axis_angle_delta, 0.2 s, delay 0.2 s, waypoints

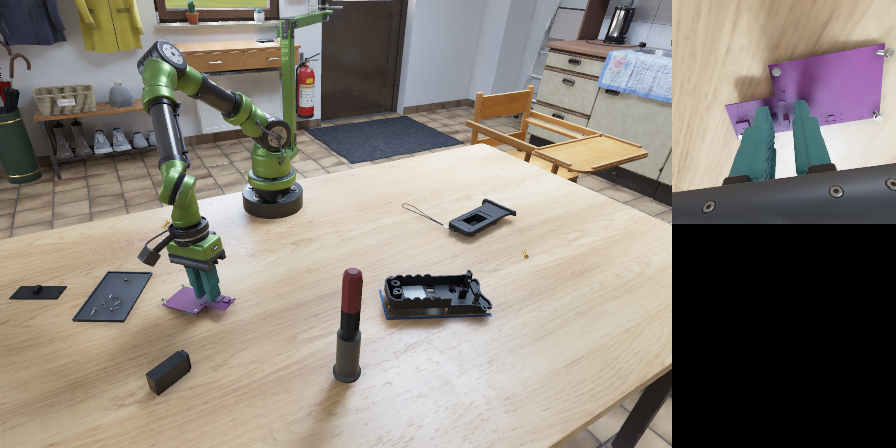R 48 -431 35, 13 -2 -99, -98 14 -13, 20. Camera 453 -982 584, -22 83 -52, 96 28 3

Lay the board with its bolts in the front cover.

position: 0.0 0.0 -0.4; rotation: 0.90 -0.36 -0.26 0.7
